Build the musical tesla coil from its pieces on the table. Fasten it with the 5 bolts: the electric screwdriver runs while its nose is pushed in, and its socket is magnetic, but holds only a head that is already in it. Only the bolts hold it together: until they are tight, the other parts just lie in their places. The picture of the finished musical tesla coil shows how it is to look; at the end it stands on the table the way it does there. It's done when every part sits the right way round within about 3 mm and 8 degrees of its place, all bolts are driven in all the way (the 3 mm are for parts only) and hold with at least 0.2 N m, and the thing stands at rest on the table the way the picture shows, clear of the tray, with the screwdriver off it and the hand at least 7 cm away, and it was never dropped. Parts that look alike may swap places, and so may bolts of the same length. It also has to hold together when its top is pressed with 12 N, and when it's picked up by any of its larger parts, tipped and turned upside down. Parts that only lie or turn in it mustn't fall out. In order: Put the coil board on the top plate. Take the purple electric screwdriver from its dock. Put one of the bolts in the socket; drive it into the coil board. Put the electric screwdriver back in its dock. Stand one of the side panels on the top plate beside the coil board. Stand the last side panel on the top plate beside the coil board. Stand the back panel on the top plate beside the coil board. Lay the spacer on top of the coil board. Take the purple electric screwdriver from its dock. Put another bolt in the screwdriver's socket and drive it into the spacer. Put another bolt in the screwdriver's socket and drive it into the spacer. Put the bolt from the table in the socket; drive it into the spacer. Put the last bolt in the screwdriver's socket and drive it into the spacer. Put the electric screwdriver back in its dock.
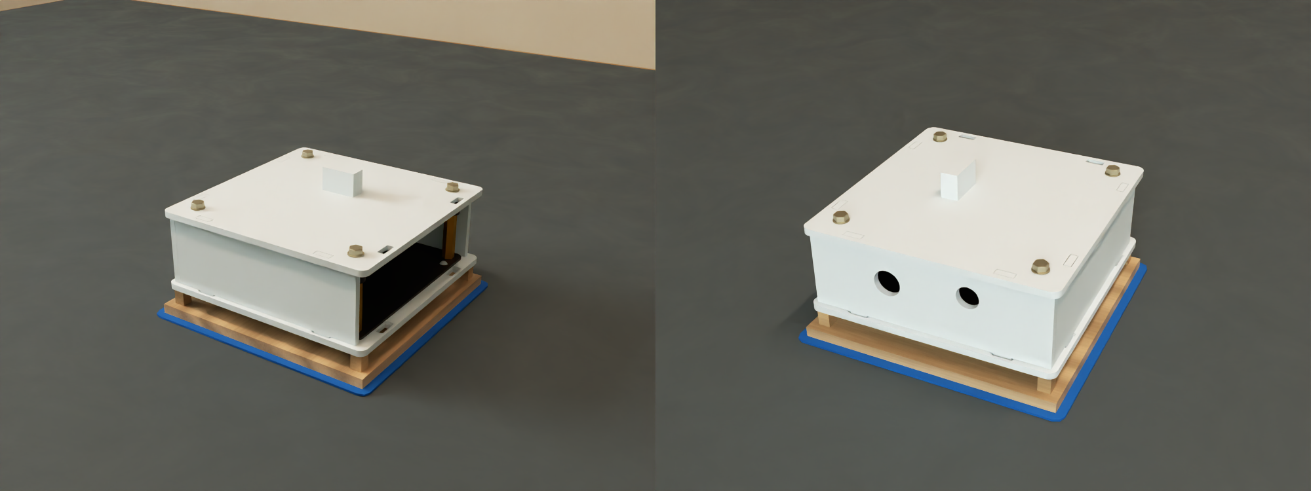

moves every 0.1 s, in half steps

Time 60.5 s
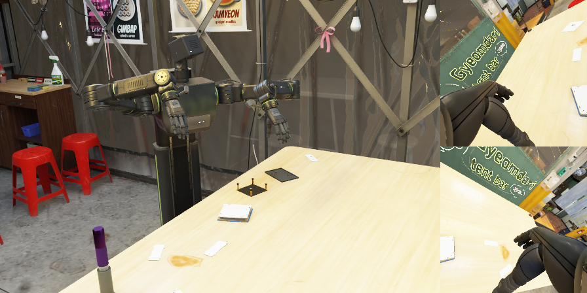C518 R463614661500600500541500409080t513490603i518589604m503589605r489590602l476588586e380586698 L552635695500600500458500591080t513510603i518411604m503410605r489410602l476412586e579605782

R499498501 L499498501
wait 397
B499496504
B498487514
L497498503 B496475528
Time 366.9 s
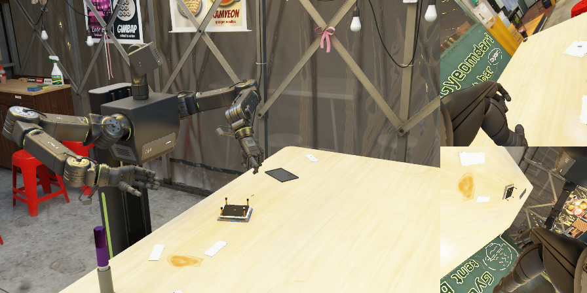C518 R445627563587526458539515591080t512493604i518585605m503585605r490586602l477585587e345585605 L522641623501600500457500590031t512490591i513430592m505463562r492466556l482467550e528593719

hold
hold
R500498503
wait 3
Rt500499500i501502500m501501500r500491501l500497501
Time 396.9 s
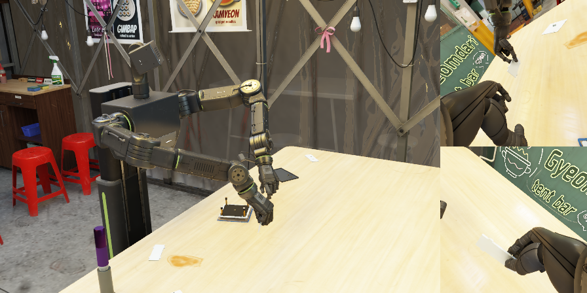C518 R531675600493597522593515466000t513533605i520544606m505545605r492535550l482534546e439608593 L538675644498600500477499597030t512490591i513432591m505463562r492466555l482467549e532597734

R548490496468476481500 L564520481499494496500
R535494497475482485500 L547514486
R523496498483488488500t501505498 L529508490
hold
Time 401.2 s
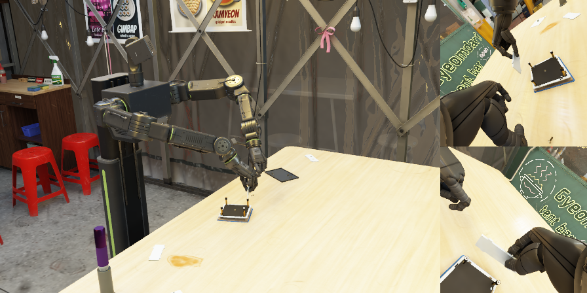C518 R523674665501600505597500477000t513532605i520544606m505545605r492535550l482534546e428608663 L532678707500600500474500597030t512490591i513432591m505463562r492466555l482467549e517602797

hold
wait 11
R499502501499500499500
R499512501499502496500
R497526503496504493500
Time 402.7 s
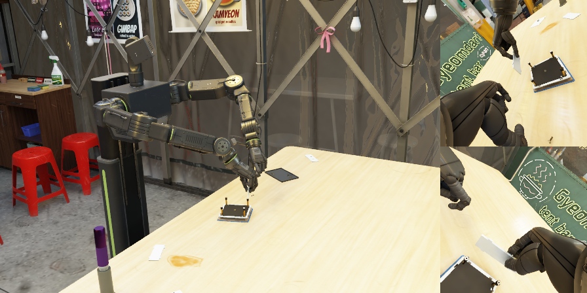C518 R523675665503600504597499476000t513532605i520544606m505545605r492535550l482534546e428608663 L532678708500600500474500597030t512490591i513432591m505463562r492466555l482467549e517602797

R497542503496506490500
R496554504496506490500
R493560507497504491500
R490558507
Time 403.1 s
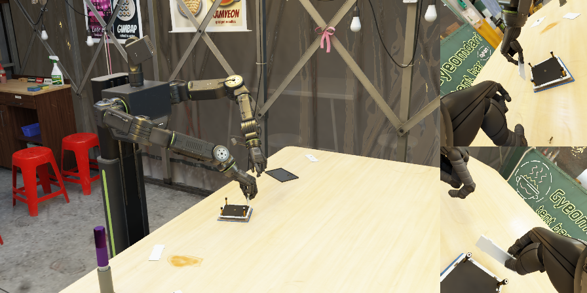C518 R523684665507600502596493474000t513532605i520544606m505545605r492535550l482534546e428611663 L532678707500600500474500597030t512490591i513432591m505463562r492466555l482467549e517602797

R489556505500502497500
R490546504
R493536504
R494522503
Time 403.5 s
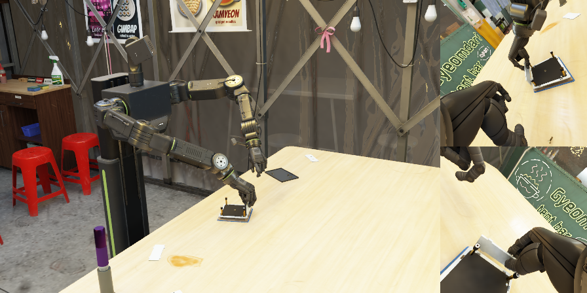C518 R522691666508600502596493473000t513532605i520544606m505545605r492535550l482534546e428616663 L532678707500600500474500597030t512490591i513432591m505463562r492466555l482467549e517602797

R496512504
hold
R497500503
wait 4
L499498501
L504496496497498497500
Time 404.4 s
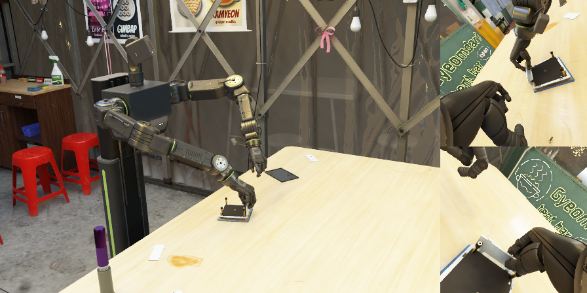C518 R522692666508600502596493473000t513532605i520544606m505545605r492535550l482534546e428617664 L532678707500600500474500597030t512490591i513432591m505463562r492466555l482467549e517602797

Ri500498499 L515494489492496494500
L526488478483494488500
L538482467476494484500
Rt500505498 L544476456470494479500e499514487
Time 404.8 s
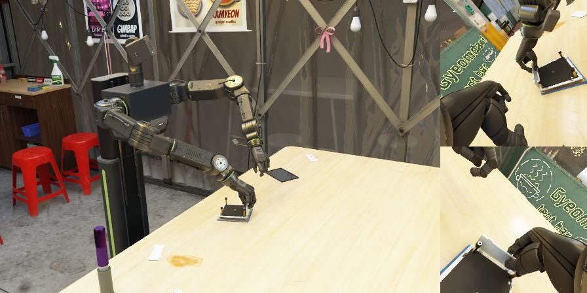C518 R522692666508600502596493473000t513533605i521544606m505545605r492535550l482534546e428617664 L536677704505600493472508596030t512490591i513432591m505463562r492466555l482467549e517603796

L544470448464496479500e498516483
L539464445460502480500e496518481
Re504504502 L526464443457512483500e496522481
L512466445459520486500
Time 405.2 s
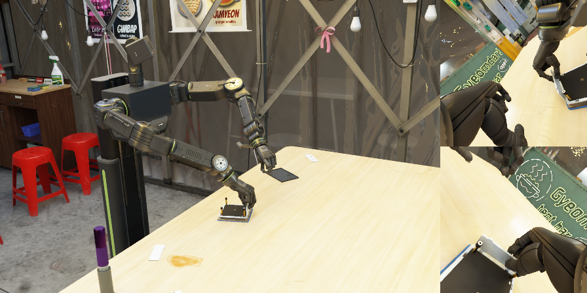C518 R522692666508600502596493473000t513533604i521544606m505545605r492535550l482534546e428618664 L544672695515595473474530592030t512490591i513432591m505463562r492466555l482467549e516605794

L494474453468530492500
L479494465479536498500e495524477
L469512482491540503500e494522476
Rt501505499e504502504 L463532502508540506500e495524477
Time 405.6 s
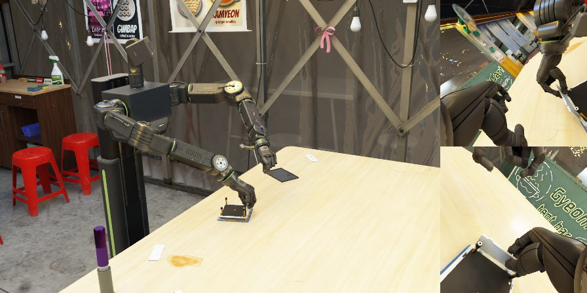C518 R522692666508600502596493473000t513533604i521544606m505545605r492535550l482534546e428618663 L542669688511590457491544589030t512490591i513432591m505463562r492466555l482467549e516608791

L465550519525538509500e494524479
Re507494507 L473562536536530510500e494522479
L486572549545522507500e494524479
Re504498507 L497568555548514504500e494520481
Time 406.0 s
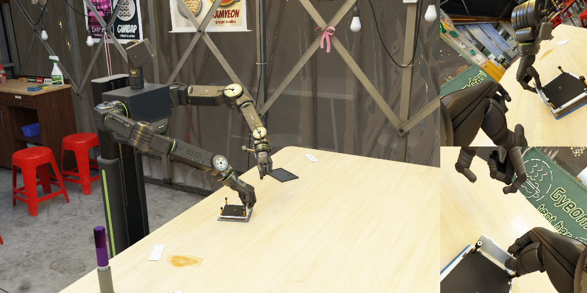C518 R522692666508600502596493473000t513533605i521544606m505545605r492535550l482534546e428617663 L537678692500595470506530595030t512490591i513432591m505463562r492466555l482467549e515611789

Ri499497499 L505564555548506502500e494520481
L511550553542502499500
L513542546535498497500e495514486
L510526534524498497500
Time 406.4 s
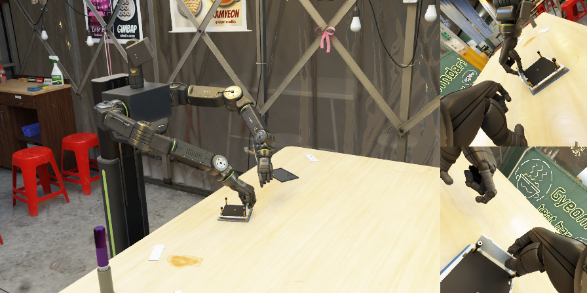C518 R522692666508600502596493473000t513533605i521544606m505545605r492535550l482534546e428617663 L539688701499600493509507599030t512490591i513432591m505463562r492466555l482467549e514613787

L505514520514498498500
L502506511
hold
hold
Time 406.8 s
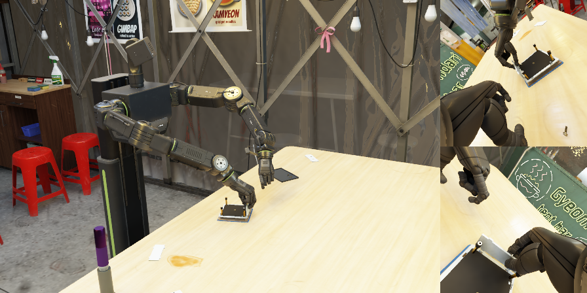C518 R522692666508600502596493473000t513533605i521544606m505545605r492535550l482534546e428617664 L540690703500600499508501600030t512490591i513432591m505463562r492466555l482467549e514613787

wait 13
Rt501505498
hold
hold
hold
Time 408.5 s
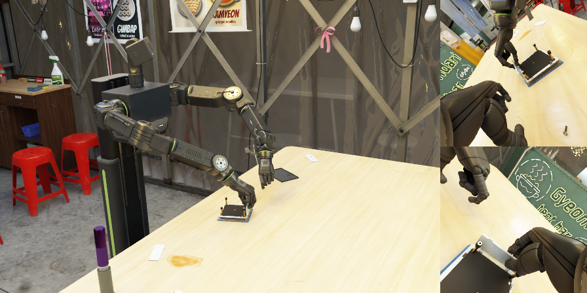C518 R522692666508600502596493473000t513533604i521544606m505545605r492535550l482534546e428617664 L540690703500600499508501600030t512490591i513432591m505463562r492466555l482467549e514613787

hold
hold
Ri499498499
hold
hold
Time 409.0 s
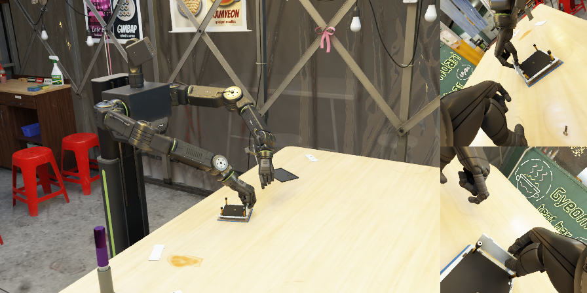C518 R522692666508600502596493473000t513533604i520545606m505545605r492535550l482534546e428617664 L540690703500600499508501600030t512490591i513432591m505463562r492466555l482467549e514613787

Ri499497499
hold
hold
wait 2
Rt500505499
